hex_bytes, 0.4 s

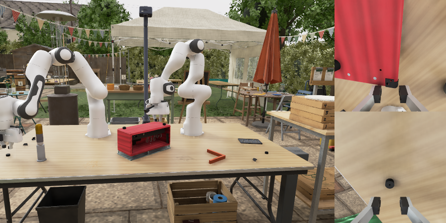R -893 464 1236, 0 100 0, 97 0 -26, 32. L -57 356 1507, 6 98 -19, -70 17 70, 29. Camera 1281, 0 19 98, 100 -2 0

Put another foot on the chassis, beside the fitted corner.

7FC7ED8D07FF807BE7990800800800800800800A35
